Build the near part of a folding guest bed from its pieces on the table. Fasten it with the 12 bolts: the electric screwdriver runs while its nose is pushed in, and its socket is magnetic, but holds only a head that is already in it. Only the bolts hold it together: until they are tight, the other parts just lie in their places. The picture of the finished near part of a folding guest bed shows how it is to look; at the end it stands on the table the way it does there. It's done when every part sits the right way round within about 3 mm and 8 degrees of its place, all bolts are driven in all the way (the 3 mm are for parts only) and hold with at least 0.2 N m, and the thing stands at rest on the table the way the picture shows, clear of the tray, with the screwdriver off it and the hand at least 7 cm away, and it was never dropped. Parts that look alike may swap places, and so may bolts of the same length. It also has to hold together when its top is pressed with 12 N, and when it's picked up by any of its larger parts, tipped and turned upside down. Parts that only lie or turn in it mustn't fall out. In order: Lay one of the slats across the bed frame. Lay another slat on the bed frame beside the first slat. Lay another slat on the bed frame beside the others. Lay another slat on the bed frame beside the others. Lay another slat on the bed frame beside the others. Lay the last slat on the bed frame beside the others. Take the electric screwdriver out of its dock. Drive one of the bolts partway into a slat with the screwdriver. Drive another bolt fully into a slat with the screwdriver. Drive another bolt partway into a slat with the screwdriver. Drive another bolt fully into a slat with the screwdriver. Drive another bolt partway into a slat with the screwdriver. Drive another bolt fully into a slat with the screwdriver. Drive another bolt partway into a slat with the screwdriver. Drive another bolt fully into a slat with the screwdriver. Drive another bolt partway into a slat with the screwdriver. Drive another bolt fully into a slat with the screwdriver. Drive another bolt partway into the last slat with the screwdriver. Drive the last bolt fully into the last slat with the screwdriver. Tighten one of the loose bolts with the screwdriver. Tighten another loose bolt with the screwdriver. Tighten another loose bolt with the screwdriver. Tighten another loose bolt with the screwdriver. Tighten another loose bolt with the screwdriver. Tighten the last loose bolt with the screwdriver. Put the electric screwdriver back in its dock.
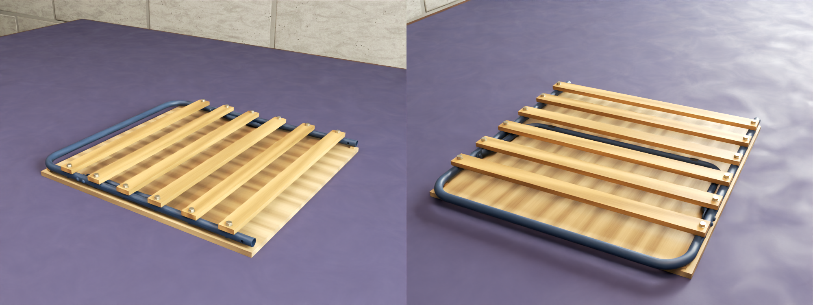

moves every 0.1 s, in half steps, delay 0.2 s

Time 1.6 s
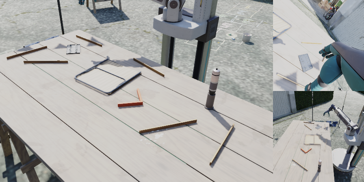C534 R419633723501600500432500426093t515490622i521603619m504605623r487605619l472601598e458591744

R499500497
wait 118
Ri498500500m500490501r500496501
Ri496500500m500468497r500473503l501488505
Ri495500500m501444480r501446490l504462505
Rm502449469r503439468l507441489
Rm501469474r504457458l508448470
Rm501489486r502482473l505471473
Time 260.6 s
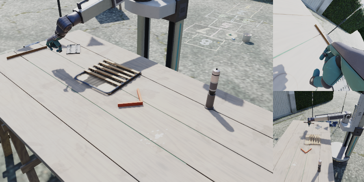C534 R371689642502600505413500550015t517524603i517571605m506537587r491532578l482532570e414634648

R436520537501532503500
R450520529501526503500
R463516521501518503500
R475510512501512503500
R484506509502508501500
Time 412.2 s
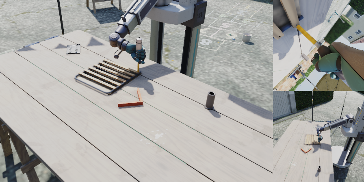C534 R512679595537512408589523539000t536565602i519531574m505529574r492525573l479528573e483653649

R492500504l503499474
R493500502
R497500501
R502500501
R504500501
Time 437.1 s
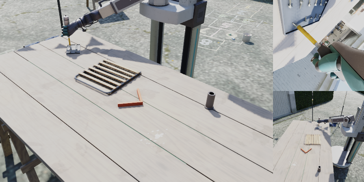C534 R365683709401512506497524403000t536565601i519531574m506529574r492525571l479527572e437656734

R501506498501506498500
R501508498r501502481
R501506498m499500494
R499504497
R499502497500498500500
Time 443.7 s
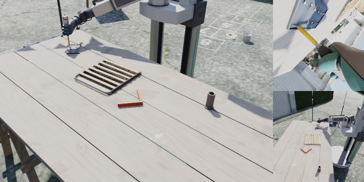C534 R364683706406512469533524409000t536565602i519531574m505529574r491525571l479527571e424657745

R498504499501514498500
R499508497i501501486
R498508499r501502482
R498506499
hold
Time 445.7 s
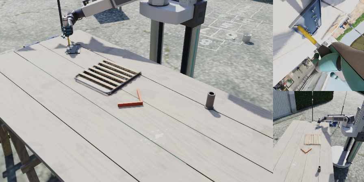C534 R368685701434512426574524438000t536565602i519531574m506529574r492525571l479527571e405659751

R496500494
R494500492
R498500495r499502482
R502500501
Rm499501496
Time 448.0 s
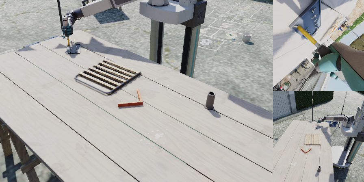C534 R368685700436512424576525440000t536565602i519531574m506529574r492525571l479527571e403659751

R522486480522486516500
R527492478528484518500
R527494476530482519500r499502482
R527498476531482519500
R531504479530482519500
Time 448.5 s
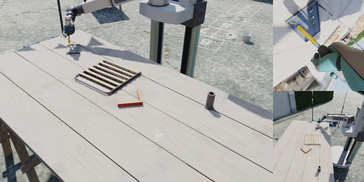C534 R374681696443517420577544454000t536565602i519531574m506529574r492525571l479527571e405651747

R532510481530482519500
R529514483530484519500l503500477
R529518484530484519500
R529522489530484519500m499500496
R529528489531482519500r500503482
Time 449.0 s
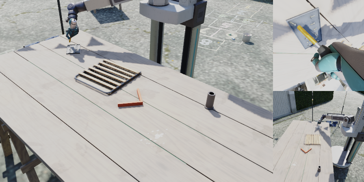C534 R382685691451528417572567480000t536565602i519531574m506529574r491525571l479527571e411643737

R529532491531482519500
R526538492530482519500
R527540496530484519500
R522538497526486515500m501499496
R519532500523488512500t497504498r501503482
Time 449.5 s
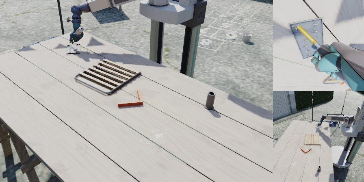C534 R389694689458540419558581510000t536565602i519531574m505529574r492525571l479527571e420642728

R513524498516492508500l504500476
R511514499511496506500
R506508500508498503500
R504504499506498500500
R501502498504498499500m500500496
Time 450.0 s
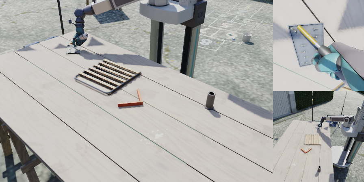C534 R393701689460547422548584526000t536565602i519531573m506529574r492525571l479527571e426645722

Rt498504498r500502482
hold
R500498500
Ri501501486
hold
hold
hold
hold
Rr499502482
Rm500501496
Rl504500477
hold
hold
Rr500502482
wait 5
Rr501502482
Rm500500495
hold
Rt499504498
hold
hold
hold
Rr500502482
hold
hold
hold
hold
Rt498504498
hold
Rm500499496
hold
R499500496503500499500
R494500485506500496500m500500496r499502482
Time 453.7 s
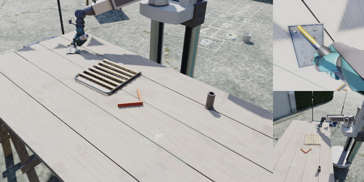C534 R394702689460549422547584528000t537565602i519531573m506529574r492525571l479527571e427645721

R493502478508502494500t497504498
R491502476508502494500
R494502481
R493502489503500497500
R494504498r500502482
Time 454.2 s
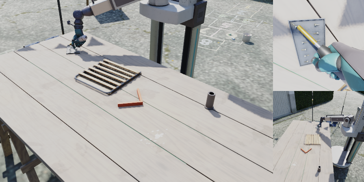C534 R392703685461553425550581531000t536565602i519531573m505529574r491525571l479527571e425645716

R495504502
R497504503t498504497
R497504501
R497502501
R499502502
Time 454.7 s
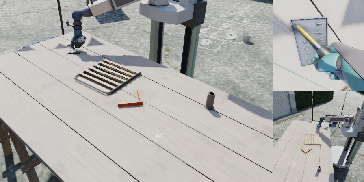C534 R391704685461554425550580532000t536565602i519531573m505529574r491525571l479527571e423646715

hold
R498500499r501502482
R497500501
R495500502t498503499l503500477
R494500504
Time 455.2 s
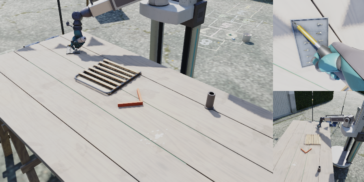C534 R391705685461554425550580532000t536566601i519531573m505529574r492525571l479527571e423647715

R494500504m500501496
Rr500502482
Ri501500486
Rl504500477
hold
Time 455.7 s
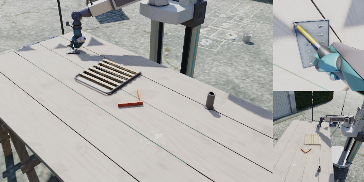C534 R390705686461554426550580532000t536565602i519531573m505529574r492525571l479527571e422647716

Rm500500496
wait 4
R496496501495502502500
R494494500489508509500
R494492500483512513500
R494492500482514515500
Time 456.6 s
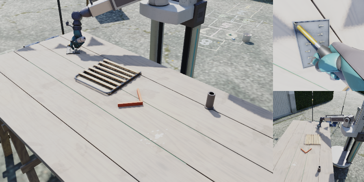C534 R390705686460553425550581531000t536565602i519531573m505529574r492525571l479527571e422647716

R493492502482514515500
R493490502483514513500
R493490502483514513500
R493492502480514514500r499502482
R495492502480514514500i500501487
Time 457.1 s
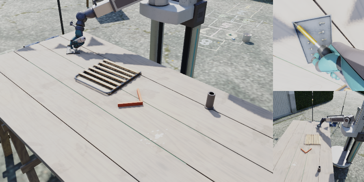C534 R387702685445535424541591512000t536565602i519531573m505529574r492525571l479527571e429650721

R494492504482514515500
R494492504482514515500
R495492502483514513500r500502482
R496492505481514512500
R496492505480514514500
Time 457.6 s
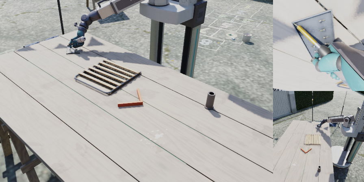C534 R385699686432514428528596492000t536565602i519531573m505529574r491525571l479527571e437654724

R496492505480514514500m501499496
R496492505483514513500i501500487
R496492505483514513500r501502482
R498494506483512513500
R497492508483512513500m500500496
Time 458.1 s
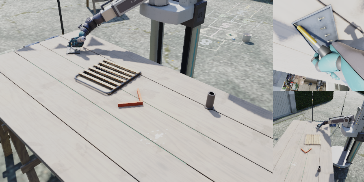C534 R384696687423493436513596474000t536565602i519531573m506529574r491525571l479527571e443660726

R498492506483512513500
R498492506483514513500
R498494506483514513500
R498494506483512513500
R500494506483512513500
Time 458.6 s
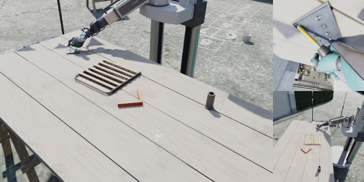C534 R383693689419473448497591459000t536565602i519531573m506529574r492525571l479527571e448666726

R500494506483514513500
R500494506483514513500
R500494506483512513500m499500496r500502482
R500494506483512513500
R500494506482514515500t498504498
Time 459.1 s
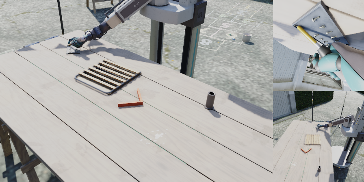C534 R383690691418456464479582446000t536565602i519531573m506529574r492525571l479527571e452674724

R500494506480514514500
R501496504486510510500
R497496503i501501487
R496498501501500496500m501500496
R494498498507496492500
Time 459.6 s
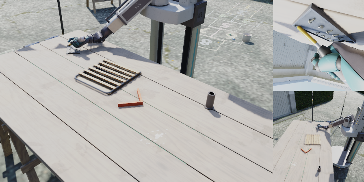C534 R384688694421441481463569438000t536565602i519531573m505529574r492525571l479527571e454681721

R495500496510492491500
R495500496512490489500
R497500497511492491500m500501496
R497500497508494494500
R496498499506496496500l504501478
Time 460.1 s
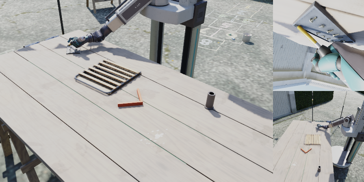C534 R383689693419446475469574440000t536565602i519531573m506529574r492525571l479527571e453678722

R498498499
R501496498
R504494495
R505488493
R504484495l504500478
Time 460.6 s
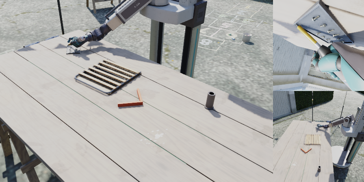C534 R383689693419449471472577442000t536565602i519531573m506529574r492525571l479527571e453676723

R501486496m500500497
R501492496499500497500
hold
Ri501500488
R498500499r499502482l503500478
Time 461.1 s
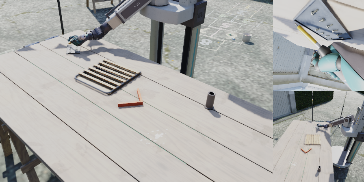C534 R384686692419449471472577442000t536565602i519531573m506529574r492525571l479527571e454674723

hold
hold
Rt498505497
Rr500502482
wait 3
Rm500499497
hold
Rl504500478
Rr501502482
Rt498504498
hold
Rm500500496
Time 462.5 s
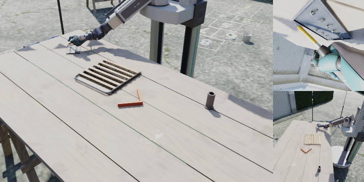C534 R384686692419449471472577442000t536565602i519531573m506529574r492525571l479527571e454674723

hold
hold
Rr500502482
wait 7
Rm500501497
hold
Rr499502482
hold
hold
hold
hold
Rr500502482
R501496496501498496500m500500496
R510488491503494492500t497504498
R520478484504490489500
R531466471506484483500
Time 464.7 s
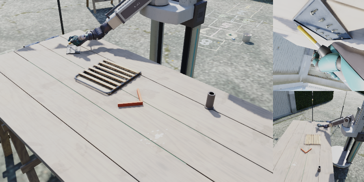C534 R384686692419449471473577442000t536565602i519531573m505529574r491525571l479527571e454673723

R535460459508478477500
R528462455509474474500
R517464451509472474500r501502482
R510468446511472474500
R511472444511472474500
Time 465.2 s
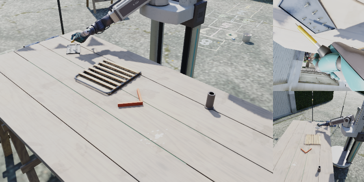C534 R392679683418464456494582444000t536565602i519531573m505529574r492525571l479527571e457659722

R516476446509472474500i501500489
R525478445510470472500
R535480447512470472500t498504498
R541482449512472472500m500499497r500502482
R549484449510472472500
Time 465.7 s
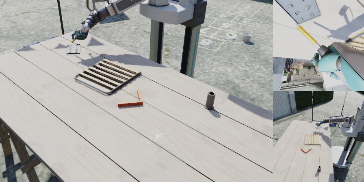C534 R397673669426486434526585453000t536565602i519531573m505529574r492525571l479527571e451645717

R556486447510470472500
R562490449509470474500
R566492449511470474500t498504497
R571494453512470472500
R575496454510470472500
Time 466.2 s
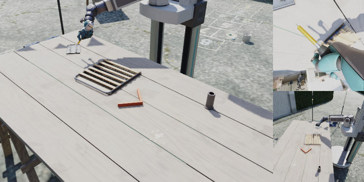C534 R411670655444508417555579471000t536565602i519531573m505529574r492525571l479527571e449635710

R581500456510472472500
R584504459509470474500
R589508463509470474500m500500497r499502482
R592510466512470472500t498503499
R593514469512470472500
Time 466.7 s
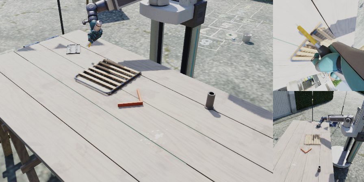C534 R433671644470526408576565493000t536566601i519531573m505529574r492525571l479527571e452631700

R586520471509472474500
R567524470508474477500
R545526473507480481500
R523528483504488489500
R509526493504494495500r500503482
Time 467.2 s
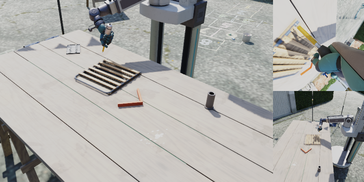C534 R456676636498536407587547517000t536565602i519531573m505529574r491525571l479527571e456634688

R503518499
R500512500
Rm500501497
hold
Rr500503482
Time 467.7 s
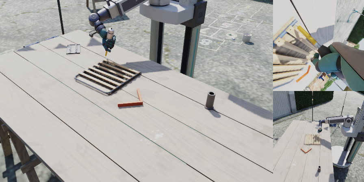C534 R460682634506538408588542523000t536565602i519531573m505529574r492525571l479527571e455640685

hold
hold
R498498499502500501500
Rm501500497
hold
hold
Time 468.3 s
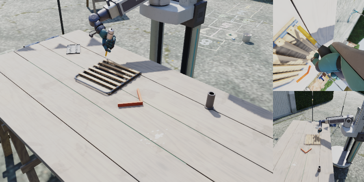C534 R460682634505538408588543523000t536565602i519531573m505529574r492525571l479527571e455640685

hold
hold
Rm500499497
Rt498503499
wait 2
R497500497i500500489m499500497
R494500487
R491502482t498503498
R489504482r501503482
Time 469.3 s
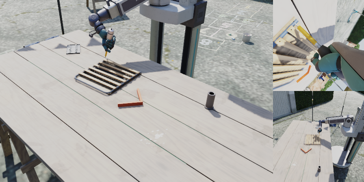C534 R459682633505538408588543523000t536565602i519531573m505529574r492525571l479527571e455640684

R490504486
R493504489
R498504495
Rm501500497
Ri501500489r500502482
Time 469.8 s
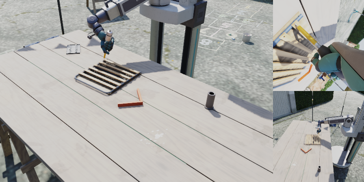C534 R457683629506538408588543523000t536565602i519531573m505529574r492525571l479527571e452641681

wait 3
Rt498504498
R497500501
Rm500500497r499502482
hold
Rl503500479
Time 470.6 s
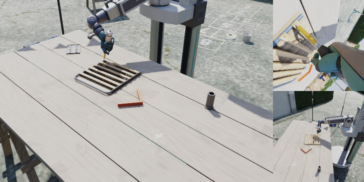C534 R458684629505539408587543523000t536565602i519531573m506529574r492525571l479527571e452641680

R500500500
hold
hold
R498500499
Rr500503482l504501479
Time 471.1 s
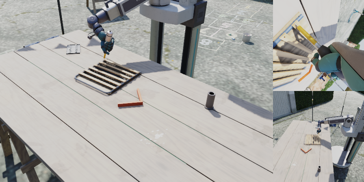C534 R458684629505539408587543523000t536565602i519531573m506529574r491525571l479527571e453641680

Ri501500490
hold
hold
Rr501503482
Rm499500497
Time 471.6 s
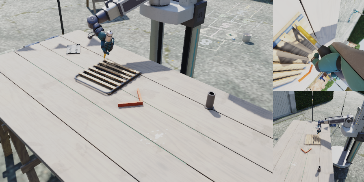C534 R458684629505539408587543523000t536565602i519531573m506529574r492525571l479527571e453641680

hold
hold
hold
hold
Rm501500497r500502481
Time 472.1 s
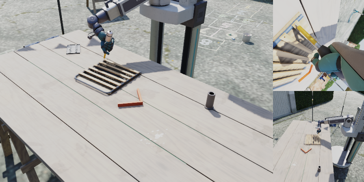C534 R458684629505539408587543523000t536565602i519531573m505529574r492525571l479527571e453641680

R501498498l503500479
hold
R501500498
hold
R503500499
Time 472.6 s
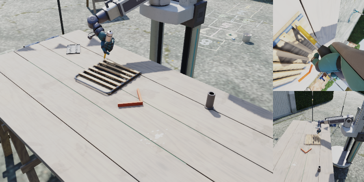C534 R458684629505539408587543523000t536565602i519531573m506529574r492525571l479527571e453641680

hold
R499500497r499502481l504500478
hold
R499498497
R499498497500500500500
